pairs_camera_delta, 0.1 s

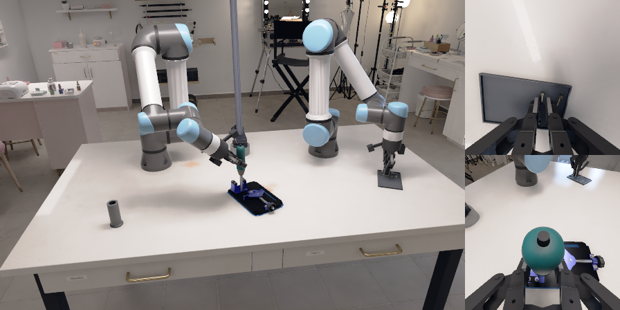R 25 28 1385, 65 41 64, 53 36 -77, 35. L 676 63 1547, 2 90 44, 18 -43 88, 10. Camera 785, -3 -90 -44

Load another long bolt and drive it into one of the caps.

R: position x=+0 y=+2 z=+2 rotation rx=-0.3 ry=-0.2 rz=+0.4 grip=-10 | L: position x=-1 y=+4 z=+2 rotation rx=+0.0 ry=-0.2 rz=-0.1
